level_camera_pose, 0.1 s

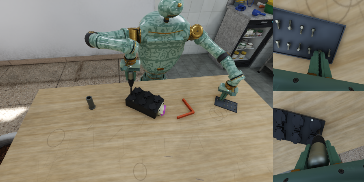R -31 565 653, 0 100 -1, -100 0 5, 34. L 641 782 679, 0 100 0, -88 0 47, 3. Base. Camera 797, 0 72 69, 100 -1 0
R492641413500600499400500505034 L660696420500600500412500547003 B500500500

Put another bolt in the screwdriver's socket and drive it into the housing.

R492643413500600499400500505024 L660696420500600500412500547004
